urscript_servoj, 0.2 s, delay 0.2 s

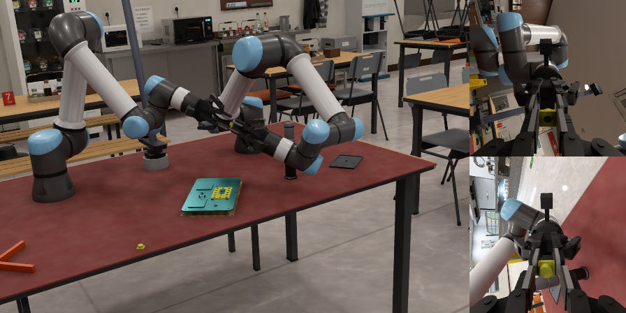R joints 45 17 126 207 95 87, 417 102 1007, 70 58 -43, -27 -34 -90, 28. L joints 1 47 82 6 52 -117, 456 132 985, -68 -59 43, 26 36 90, 19. Camera 1956 -728 1427, -83 47 -30, 50 86 -6
servoj([0.7891, 0.2924, 2.1934, 3.6128, 1.6537, 1.5233]) # right
rq_move(171) # right
servoj([0.0180, 0.8281, 1.4227, 0.0961, 0.9146, -2.0437]) # left
rq_move(199) # left

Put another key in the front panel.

servoj([0.7999, 0.1083, 2.3038, 3.5399, 1.6635, 1.5279]) # right
rq_move(217) # left
